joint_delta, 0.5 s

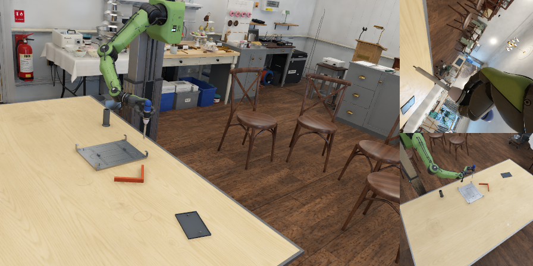R joints -15 49 69 36 -40, 485 -513 1009, 89 -44 -10, 44 90 -1, 25, tips 16 28 123, 24 69 125, 7 69 125, -10 43 56. Torso joints 871. Base. Camera 1656 -1620 1657, -55 73 -40, 75 65 15

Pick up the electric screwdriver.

R438562484474624485t501525491i498487496m499488496r500500500 B500500500
